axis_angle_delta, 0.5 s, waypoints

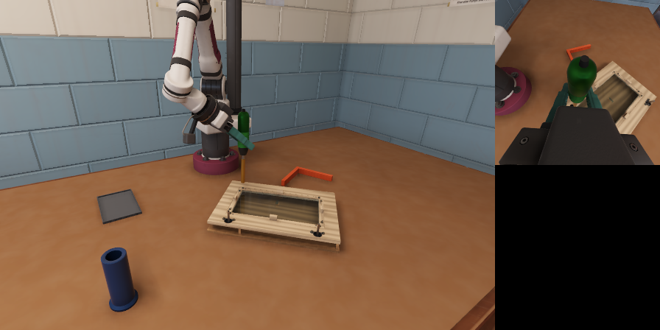R 258 -26 173, -2 74 -67, 100 3 0, 31. Camera 873 -397 426, -78 48 -40, 52 86 2

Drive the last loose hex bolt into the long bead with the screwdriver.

position: -0.1 0.0 -0.6; rotation: 0.00 0.00 1.00 0.5; gripper: 0.0
